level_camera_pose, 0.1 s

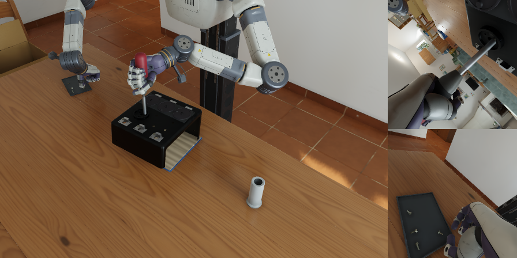R -472 826 1225, -16 99 6, 33 -1 94, 3, tips 18 34 107, 18 60 108, 6 44 74, -10 40 66, -21 39 60. L -178 574 827, -22 5 -97, 95 -20 -22, 0, tips 36 -59 105, 19 -34 73, 5 -34 73, -9 -28 71, -21 -27 70. Base. Camera 1611, 0 66 75, 100 0 0
R382706556484599506533499594003t500500500i500500500m500500500r500500500l500500500 L456644457478505403595480478000t500500500i500500500m500500500r500500500l500500500 B500500500

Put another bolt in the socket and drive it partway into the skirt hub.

Rt500501501i500499500m500500499r500500499l500500499 L456644457478506403595480478000t498489494i501490484m501492477r498487476l498487475
